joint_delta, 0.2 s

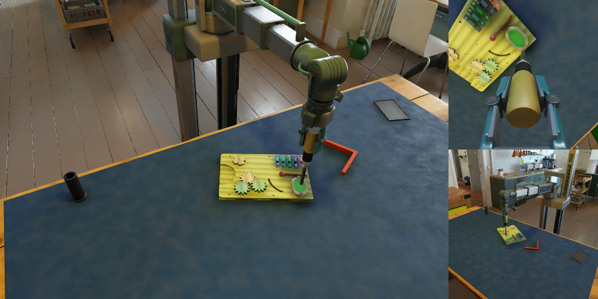R joints 5 94 145 145 0 -94 65, 793 -72 244, 0 0 -100, 94 34 -1, 34. Torso joints 693. Base. Camera 1320 -602 872, -66 33 -67, 45 90 0

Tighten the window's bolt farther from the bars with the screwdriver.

R497485500500500516501490 B500500500
